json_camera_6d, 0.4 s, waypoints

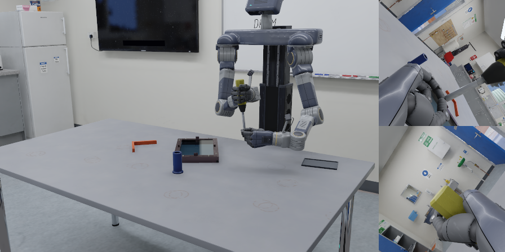R 240 -146 1641, 23 9 -97, -97 1 -23, 0, tips 36 66 101, 20 35 71, 6 33 71, -9 29 67, -21 29 64. L 240 17 1737, -64 -27 72, 77 -21 61, 0, tips 18 -40 107, 19 -52 108, 6 -45 63, -10 -43 56, -22 -42 51. Base. Camera 602, -2 -97 -24
{"right": {"position": [0.240, -0.146, 1.641], "rotation": [0.015, -0.996, -0.087, -0.973, 0.005, -0.230], "gripper": 0.000, "thumb": [0.036, 0.066, 0.101], "index": [0.020, 0.035, 0.071], "middle": [0.006, 0.033, 0.071], "ring": [-0.009, 0.029, 0.067], "little": [-0.021, 0.029, 0.064]}, "left": {"position": [0.240, 0.017, 1.737], "rotation": [0.015, -0.940, -0.340, 0.768, -0.207, 0.606], "gripper": 0.000, "thumb": [0.018, -0.040, 0.107], "index": [0.019, -0.052, 0.108], "middle": [0.006, -0.045, 0.063], "ring": [-0.010, -0.043, 0.056], "little": [-0.022, -0.042, 0.051]}, "base": [0.000, 0.000, 0.000]}

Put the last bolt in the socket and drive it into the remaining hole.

{"right": {"position": [0.240, -0.147, 1.641], "rotation": [0.019, -0.996, -0.092, -0.973, 0.002, -0.231], "gripper": 0.000, "thumb": [0.034, 0.073, 0.098], "index": [0.022, 0.045, 0.055], "middle": [0.006, 0.045, 0.058], "ring": [-0.011, 0.043, 0.052], "little": [-0.022, 0.041, 0.045]}, "left": {"position": [0.241, 0.028, 1.738], "rotation": [0.019, -0.940, -0.341, 0.746, -0.213, 0.631], "gripper": 0.000, "thumb": [0.019, -0.044, 0.105], "index": [0.020, -0.049, 0.106], "middle": [0.006, -0.044, 0.065], "ring": [-0.010, -0.042, 0.057], "little": [-0.021, -0.042, 0.051]}, "base": [0.000, 0.000, 0.000]}
